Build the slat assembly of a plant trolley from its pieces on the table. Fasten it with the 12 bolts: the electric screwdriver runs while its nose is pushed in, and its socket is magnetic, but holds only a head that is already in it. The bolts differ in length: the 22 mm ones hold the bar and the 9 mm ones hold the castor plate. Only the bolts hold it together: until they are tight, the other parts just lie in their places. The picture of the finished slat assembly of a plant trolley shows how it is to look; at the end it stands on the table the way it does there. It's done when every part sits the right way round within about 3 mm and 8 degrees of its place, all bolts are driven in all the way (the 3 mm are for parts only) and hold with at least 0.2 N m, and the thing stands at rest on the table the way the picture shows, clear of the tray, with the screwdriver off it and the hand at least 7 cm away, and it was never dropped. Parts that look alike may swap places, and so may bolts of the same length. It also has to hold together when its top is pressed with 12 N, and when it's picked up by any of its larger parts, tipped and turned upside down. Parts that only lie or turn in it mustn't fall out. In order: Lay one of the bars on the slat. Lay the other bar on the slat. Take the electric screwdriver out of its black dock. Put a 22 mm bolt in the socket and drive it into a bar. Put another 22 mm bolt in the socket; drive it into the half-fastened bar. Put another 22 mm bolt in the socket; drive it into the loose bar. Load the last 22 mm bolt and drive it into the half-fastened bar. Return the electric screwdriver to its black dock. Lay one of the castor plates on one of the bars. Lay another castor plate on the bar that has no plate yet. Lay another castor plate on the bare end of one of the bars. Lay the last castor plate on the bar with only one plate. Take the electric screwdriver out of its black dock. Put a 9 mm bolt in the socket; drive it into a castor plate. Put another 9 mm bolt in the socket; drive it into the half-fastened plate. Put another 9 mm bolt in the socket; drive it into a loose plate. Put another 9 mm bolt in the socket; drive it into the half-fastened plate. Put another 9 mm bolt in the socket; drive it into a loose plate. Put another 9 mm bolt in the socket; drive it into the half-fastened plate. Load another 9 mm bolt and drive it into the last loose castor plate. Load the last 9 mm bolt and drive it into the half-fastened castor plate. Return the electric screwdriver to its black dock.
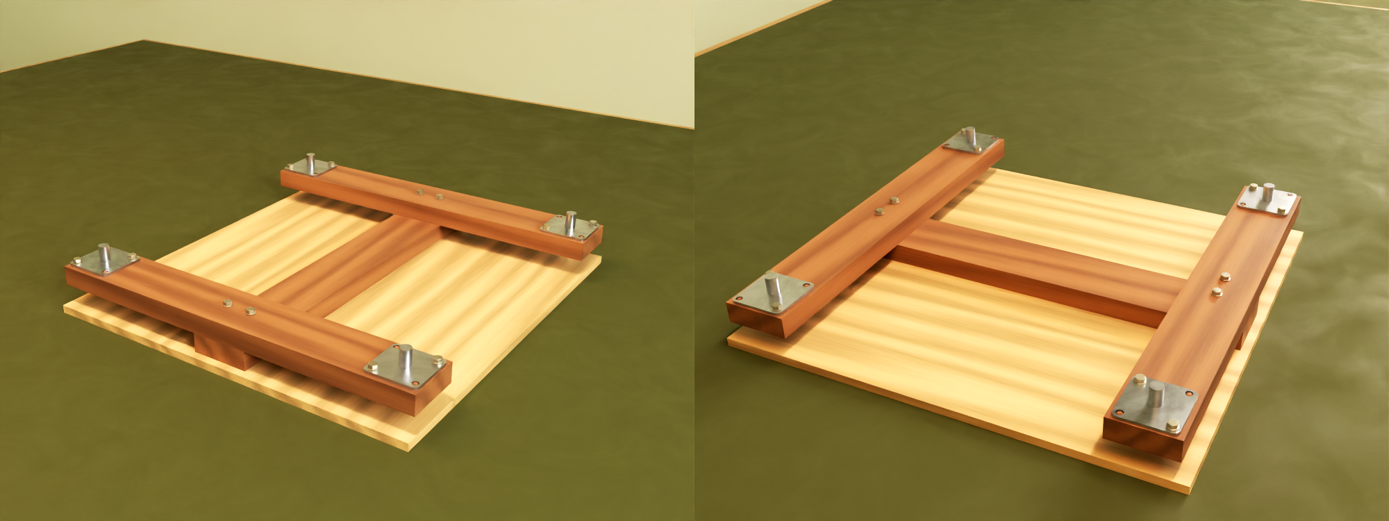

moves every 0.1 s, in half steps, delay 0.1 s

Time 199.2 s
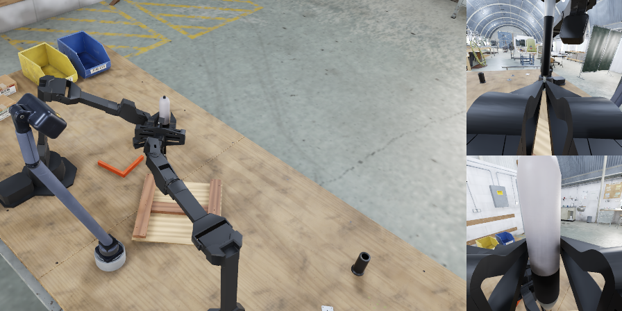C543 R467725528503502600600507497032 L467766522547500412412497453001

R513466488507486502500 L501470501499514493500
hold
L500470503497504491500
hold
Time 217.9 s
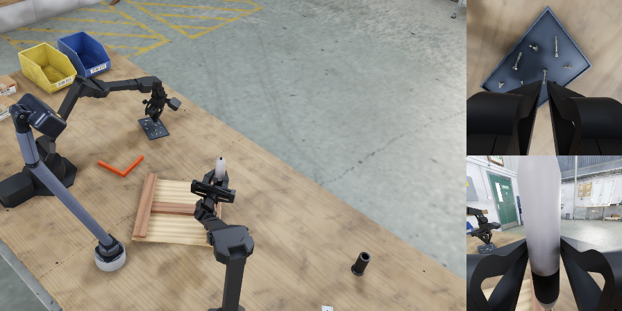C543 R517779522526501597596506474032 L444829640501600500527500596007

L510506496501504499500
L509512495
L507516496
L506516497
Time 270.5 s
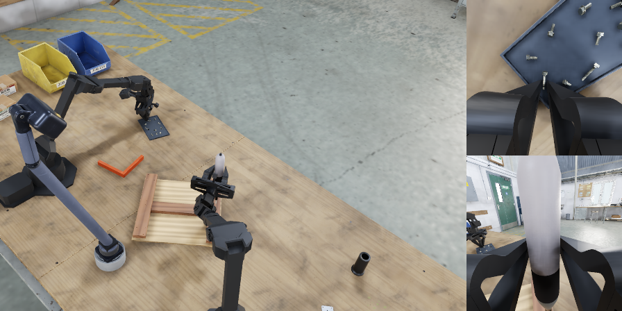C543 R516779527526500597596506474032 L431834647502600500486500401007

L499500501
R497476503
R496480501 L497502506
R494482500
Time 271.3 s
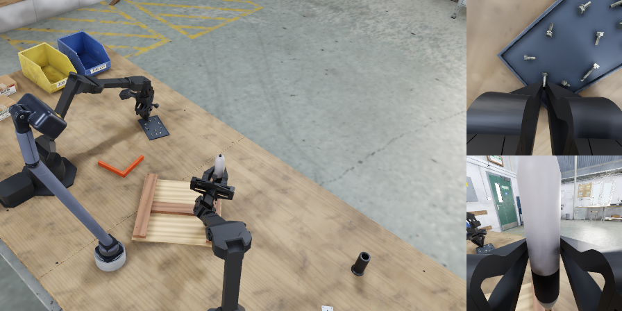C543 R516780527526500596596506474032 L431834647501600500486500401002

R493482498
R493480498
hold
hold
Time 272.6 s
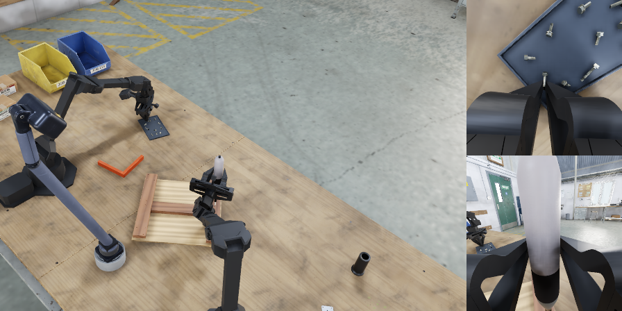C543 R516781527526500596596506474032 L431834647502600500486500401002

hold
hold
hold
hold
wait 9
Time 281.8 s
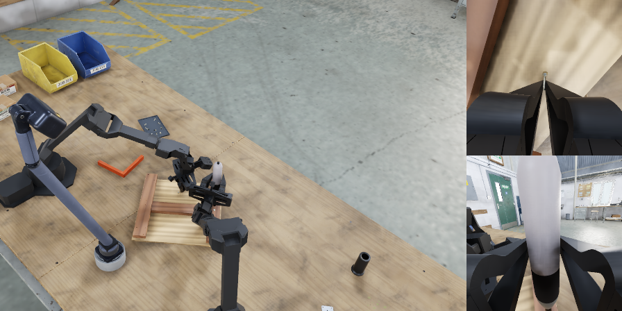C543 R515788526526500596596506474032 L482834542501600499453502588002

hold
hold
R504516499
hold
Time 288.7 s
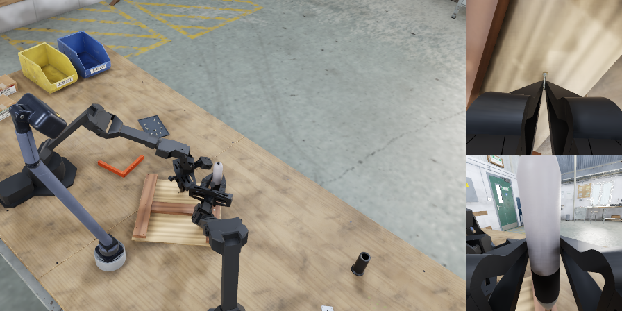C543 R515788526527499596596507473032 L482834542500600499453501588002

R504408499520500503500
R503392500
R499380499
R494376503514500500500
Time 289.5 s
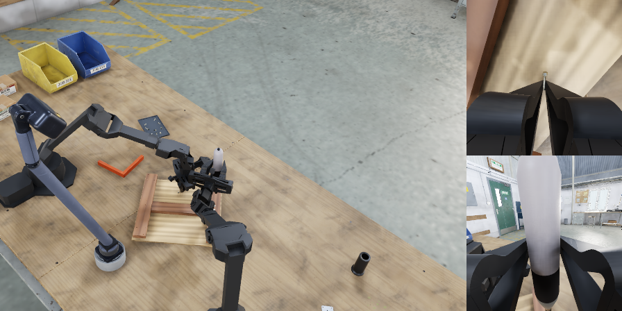C543 R513768528529494596596504471032 L482834542500600499453501588002

R431340533528514498500 L514426497500500489500
R423344527527518499500 L510406499
R418342515524520502500 L501394499499500487500
R415342504520520506500 L486396497497500489500
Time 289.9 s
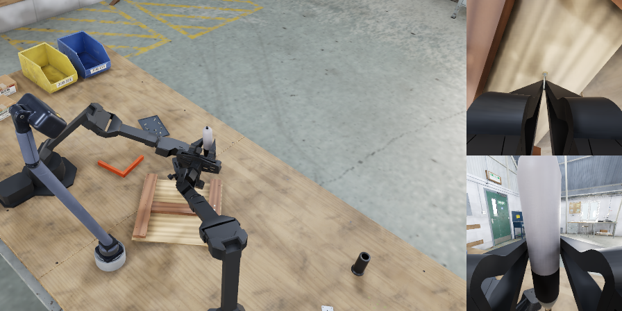C543 R504750533535485592594504465032 L481830542500600499453501588002

R410348493513520510500 L460410496495498491500
R404358481505518514500 L434430492489496497500
R397372466497514517500 L414448477477492500500
R398390454490510518500 L405456456465488504500
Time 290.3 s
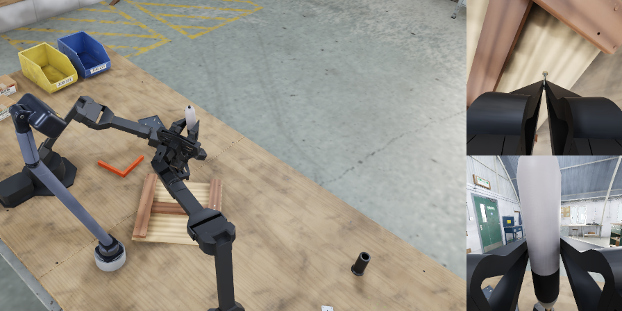C543 R489732534546484587589506454032 L474821540500600495452504588002

R405412450485504520500 L404456426447480509500
R420436452487498518500 L410446401432476513500
R446454461490496515500 L420428383420472515500
R472460468 L433408379413468517500
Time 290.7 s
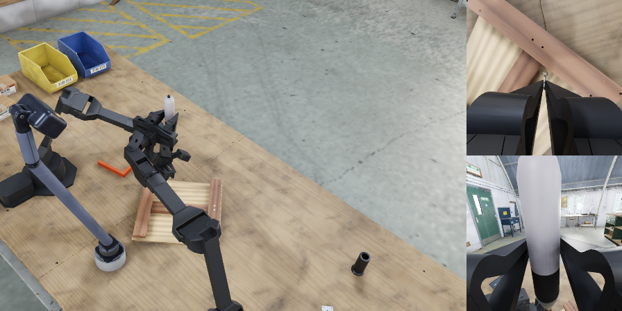C543 R471724527548498588588507452032 L456817526492592462440526576002

R496452473503500509500 L446388383409466518500
R512446475510502507500 L458372396405462517500
L472362410402458517500
L486358430399452516500
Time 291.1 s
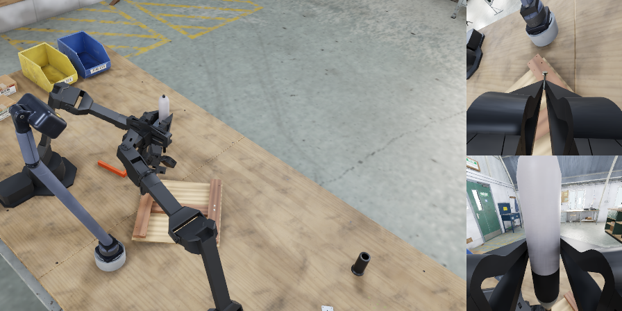C543 R470723526548501588587507452032 L448803508494561421423547542002

L502356453398444518500
R512452483 L520364481398436521500
R510456487510500504500 L536378515398426524500
R510460490508500503500 L549400550400418526500
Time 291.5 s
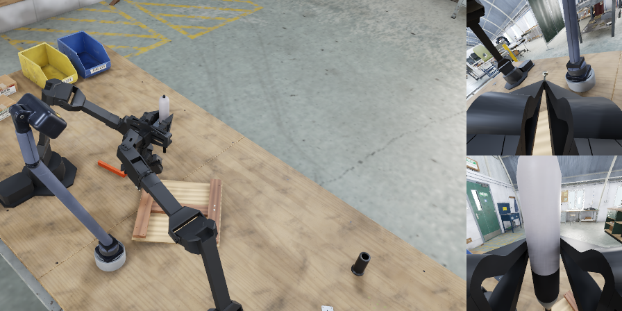C543 R470723526548501587587507452032 L449787502514518403411546496002

L555422589406412527500
L556442610418412524500
L550460613433418520500
L545470596449432516500
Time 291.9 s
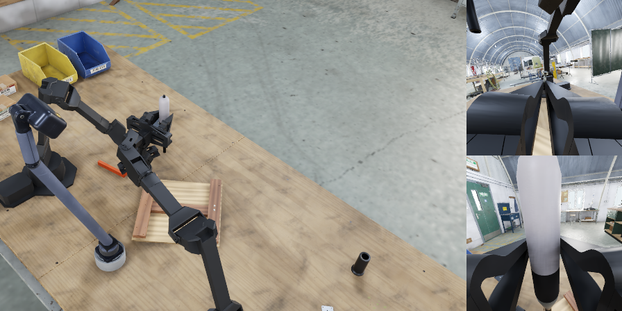C543 R470723526548501587587507452032 L457778513557479421422514440002

L543478567464450512500
L540472533476470507500
L532458505486484500500
L526448489492494494500
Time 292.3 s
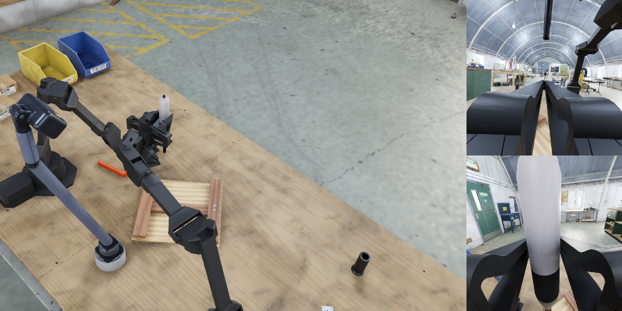C543 R470723526548501587587507452032 L464777524578473444441494420002

L520442486
L512444489
L507450493
hold
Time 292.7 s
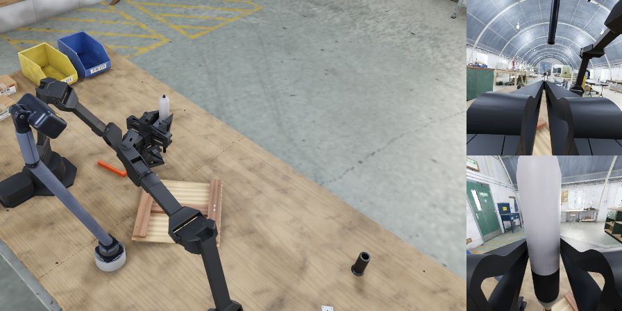C543 R470723526548501587587507452032 L467774523579472446442492419002

hold
hold
hold
hold
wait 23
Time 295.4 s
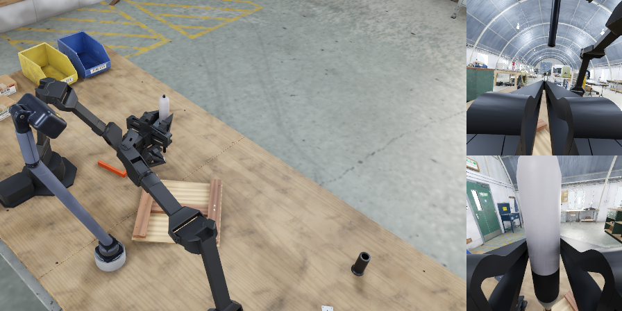C543 R470723526548501587587508452032 L468773522579472446442492419002

hold
L497462494
L497458494
L495446491500502492500
L496434490499504490500
L496428490
L496428490
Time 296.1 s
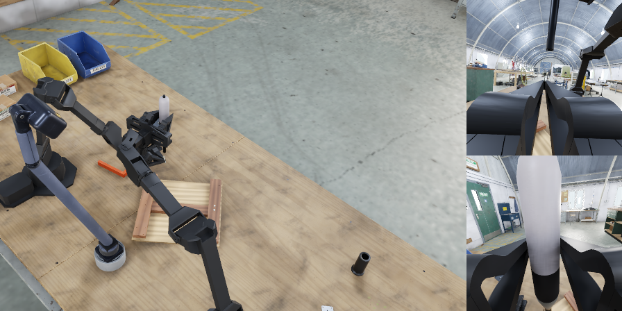C543 R470723526548501587587508452032 L468771522579472446442492419002

R510464490 L495436491
R511466492 L494442494500502489500
R511468492 L494448494
R511472492506500503500 L494450497
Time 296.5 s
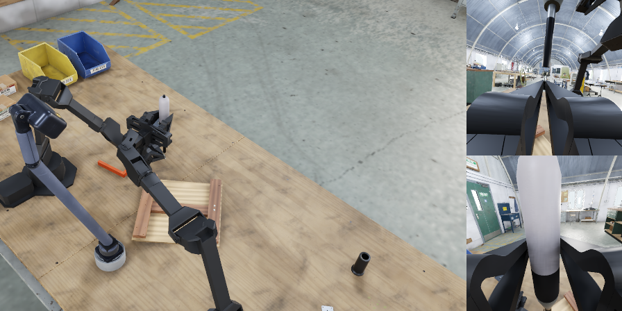C543 R470723526548501587587508452032 L468766521579471445441493419002

hold
R511472492 L496454499
L499460499
L503466497497500491500
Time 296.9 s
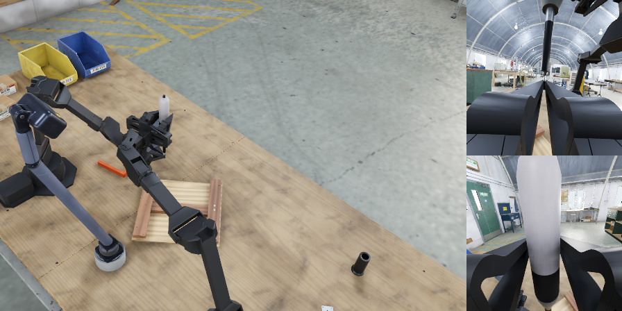C543 R470723526548502588587508452032 L468765521578472445441493420002

L506470497
hold
L506470497
L504470496499500490500
L504470493
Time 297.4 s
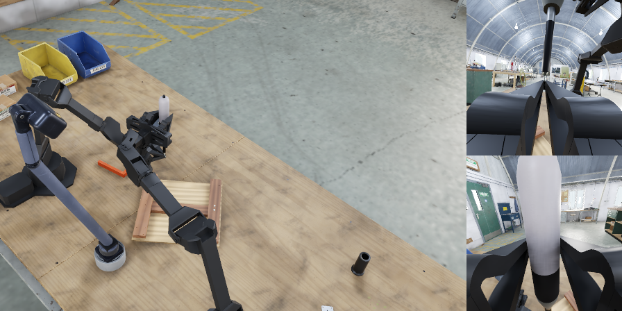C543 R470723526548502588587508452032 L468765521579472445441493420002

hold
hold
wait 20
L500468497500500492500
R510472493 L497460500503500494500
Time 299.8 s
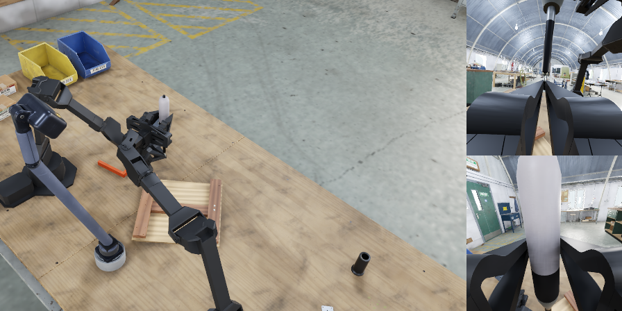C543 R470723526548502588587508452032 L468765521579472445441493419002

R510474493 L494456503507500499500
L491452503511500506500
R507474493 L490452504517500512500
R507476493 L493452504521500513500
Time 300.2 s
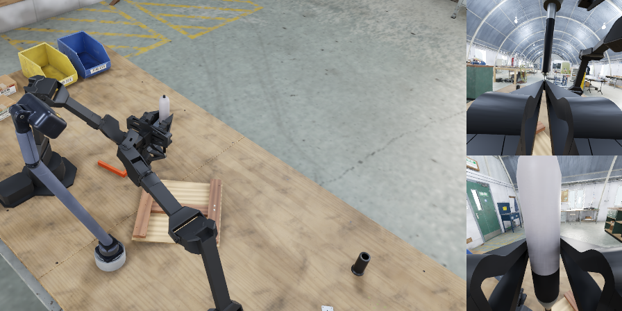C543 R470723526548502588587508452032 L468765521580479444442492419002

R510476493506500503500 L493450504524502513500
R514474495 L493450504524502513500
R517472495507498504500 L496450504522502512500
R517470495507492504500 L500456506518506507500
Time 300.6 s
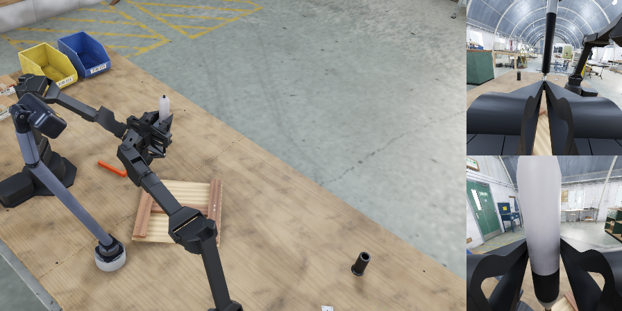C543 R470724526548502588587507452032 L467766521581501441442493419002

R516468493507486504500 L503458503513512499500
R513466490507482507500 L501456499507518493500
R510466490507478507500 L500456497503524489500
R511470492506476506500 L503460497502526490500
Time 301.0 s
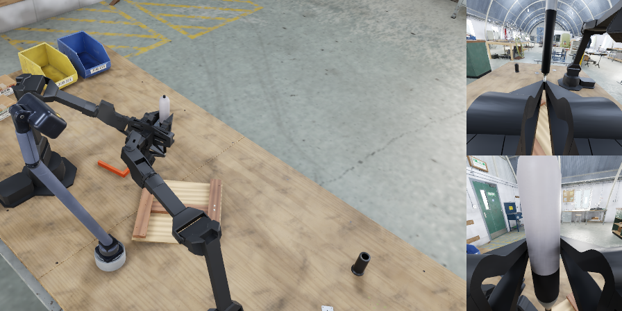C543 R470724526541501591591507459032 L467766522577509437437495422002

R510470493507476504500 L504462499499526490500
R509470492507476504500 L504462499499526490500
R509470492507476504500 L503462497499526490500
R506470492506476506500 L501462499499526490500
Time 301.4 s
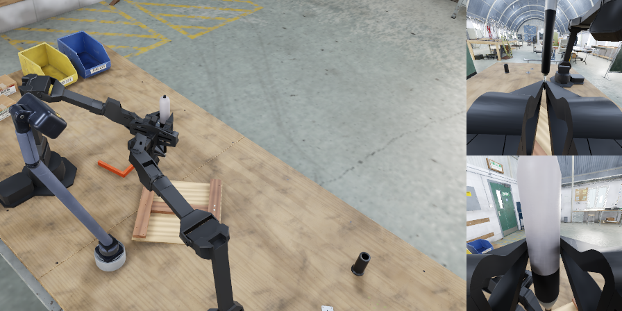C543 R469724527527501596596507473032 L468766522566509426426496433001

R506470492506476506500 L500462497499526490500
R506470492506476506500 L499462499499526490500
R506472492506474506500 L499462499497526491500
R507472490506474506500 L499462499497524491500
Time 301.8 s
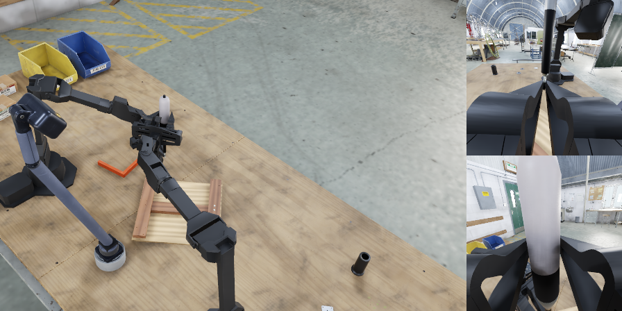C543 R468723527514501599599508486032 L467766522555509417417496444001

R507472490506476503500 L501462499497524491500
R507472490506476503500 L503462497499524490500
R509474489504478501500 L501464499499522490500
R509474489504482501500 L501464499497518491500
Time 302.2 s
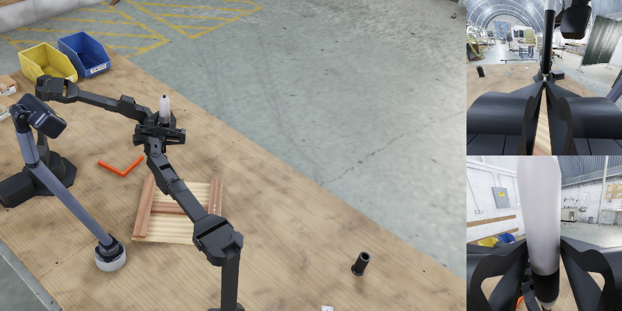C543 R467723527502501600600508498032 L467766522546509411411496454001

R510474487504488501500 L500464500497514491500
hold
hold
hold
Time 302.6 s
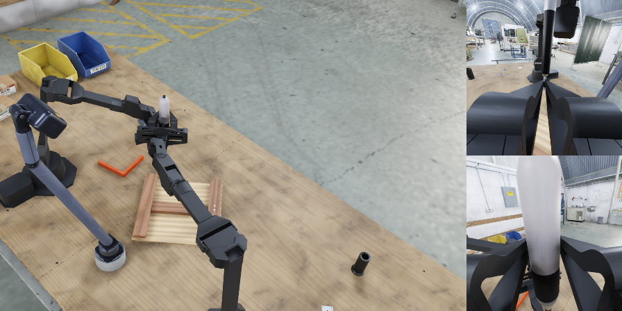C543 R467723527495501600600508505032 L467766521538509408408496461001

hold
hold
hold
hold
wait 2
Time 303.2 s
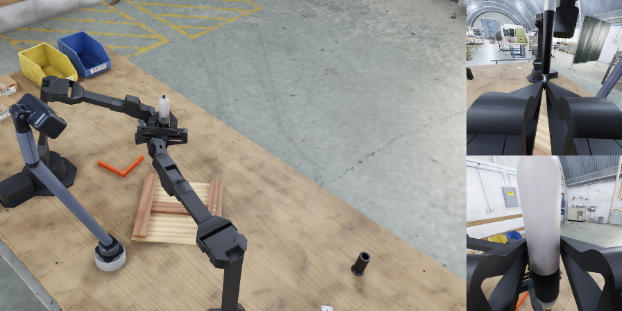C543 R467723527494501600600508505032 L467766521538509408408496461001

hold
hold
hold
hold
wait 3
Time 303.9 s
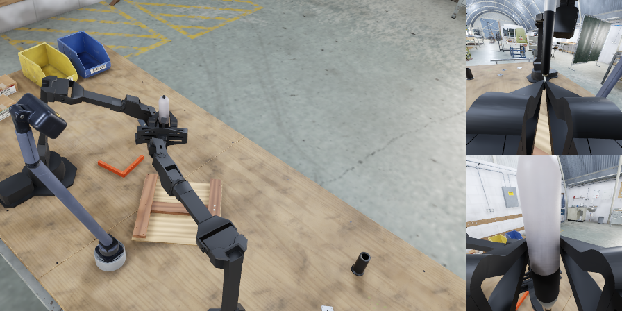C543 R467724527494501600600508506032 L467766521538509408408496461001

hold
R514474492507500502500
R513474493506498500500 L503466503497502491500
R511476495506494500500 L501468501497506491500
R510476493504488501500 L501468501497514491500
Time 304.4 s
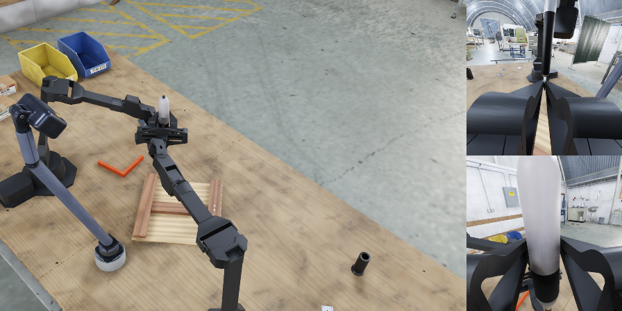C543 R466724527493501600600508507032 L467766521538509408408496462001

R510474490504482501500 L501468499497518491500
R512470489506478503500 L501468499497522491500
R510468487507478502500 L500466500497522491500
R510466487507482502500 L501468501497520491500
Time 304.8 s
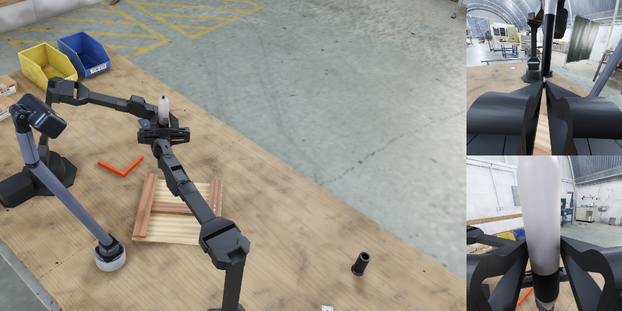C543 R466724527482501598598507518032 L467766521527509404404496473002

R510466487507486502500 L500468500497516491500
hold
hold
hold
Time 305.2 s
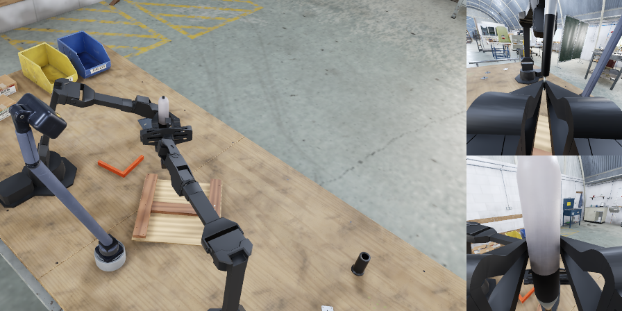C543 R465724527476501597597507524032 L467766521521509403402497479002

hold
L501468501
hold
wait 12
L501468501497500491514
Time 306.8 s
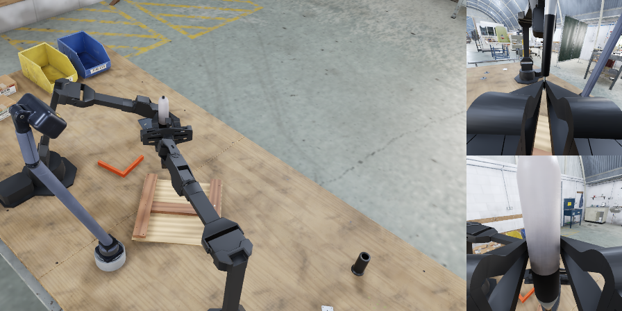C543 R465724527475501597597507525032 L467766521520509402402497479002

L501468501497500491506
hold
R510464490 L500476500
R504468493508500503500 L500480500
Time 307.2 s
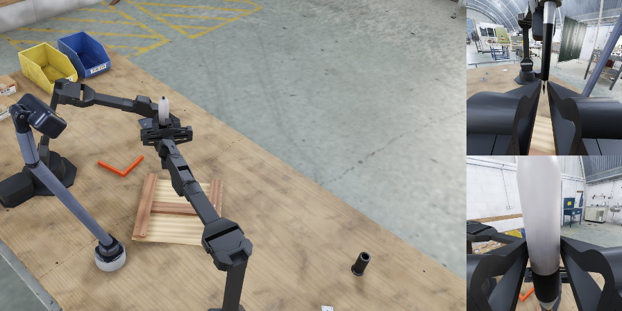C543 R465725527475501597597507524032 L467765521520508402402497480005

R503464492 L500486500499498496500
R503462492 L500492500500498497500
R502462490507498502500 L500498500
R502460490508498503500 L499502501
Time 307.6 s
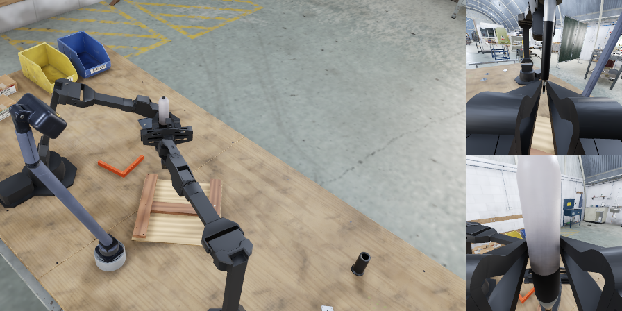C543 R465724527476500597597507524032 L467765521520508402402497479005

L499504501
R504458490 L499508501
R504458490 L499508501
L499506501
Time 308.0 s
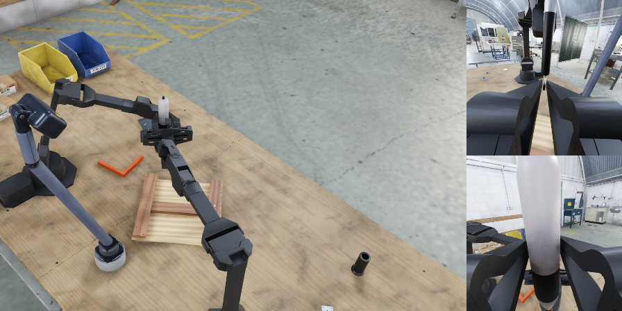C543 R465724527475500597597507525032 L467767521521508403402498479005

hold
hold
hold
hold
